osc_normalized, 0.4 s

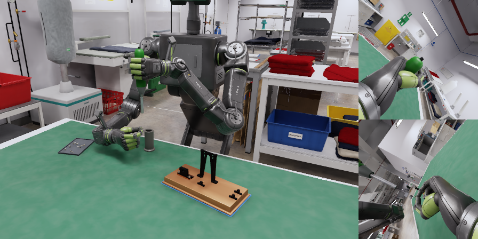R 449 2 137, -50 83 24, 86 51 0, 0, tips 17 39 106, 19 52 108, 6 43 71, -10 40 63, -21 40 57. L 481 -61 396, 48 -88 6, -87 -48 -13, 0, tips 35 -63 103, 20 -36 71, 5 -35 70, -9 -30 66, -21 -29 64. Base. Camera 1270 567 562, -83 -42 -36, -46 89 1

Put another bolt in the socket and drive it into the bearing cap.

[0.003, 0.002, 0.002, 0.034, 0.010, 0.044, 1.00, 0.000, 0.000, 0.000, 0.000, 0.000, 0.000, 0.000, 0.000, 0.000, 0.000, 0.000, 0.000, 0.000, 0.000, 0.000, -0.029, -0.018, -0.256, -0.002, -0.012, -0.065, 1.00, 0.000, 0.000, 0.000, 0.000, 0.000, 0.000, 0.004, 0.000, -0.006, 0.000, 0.000, 0.000, 0.000, 0.000, 0.000, 0.000, 0.000, 0.000]
